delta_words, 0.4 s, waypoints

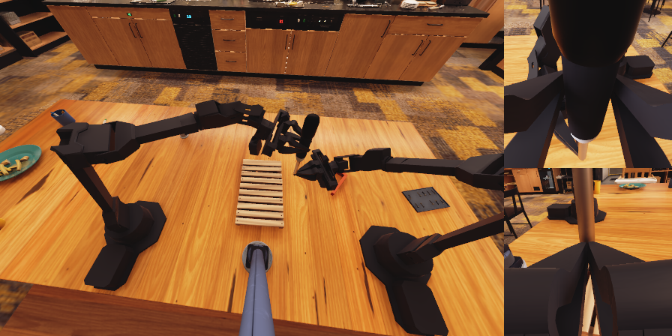R 151 469 316, -98 10 -16, -16 1 99, 0. L 144 331 314, 91 30 -30, -31 0 -95, 29. Camera 659, 0 81 59, 100 0 0

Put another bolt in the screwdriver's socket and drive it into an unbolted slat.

R down 2 near 1 tipaway 0 L near 1 tipaway 0 close 5
